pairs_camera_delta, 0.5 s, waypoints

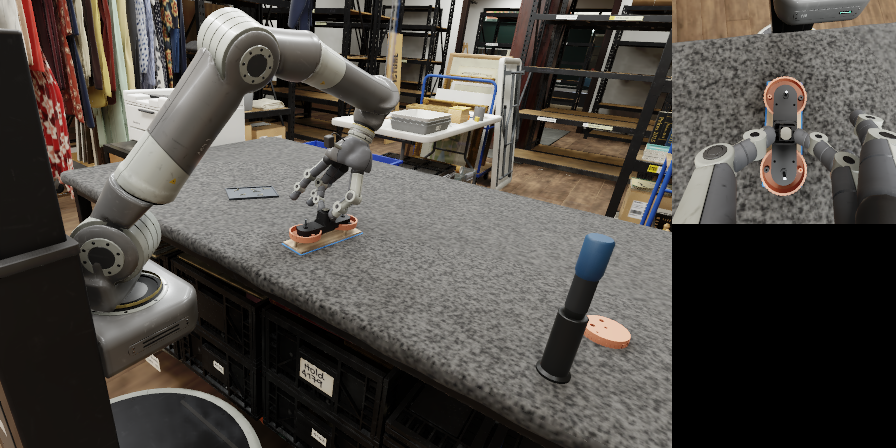R -17 -38 964, -40 91 8, -67 -35 66, 20, tips 0 -22 175, 30 94 177, 0 21 177, -30 94 177. Base. Camera 427, 7 -92 -40

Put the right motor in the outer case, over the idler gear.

position x=+0 y=+1 z=-1 rotation rx=-0.1 ry=+0.0 rz=-0.1 grip=+11 thumb thumb_x=+0 thumb_y=-6 thumb_z=+0 index index_x=+0 index_y=+2 index_z=-1 middle middle_x=+0 middle_y=+5 middle_z=+1 ring ring_x=+0 ring_y=+3 ring_z=-1
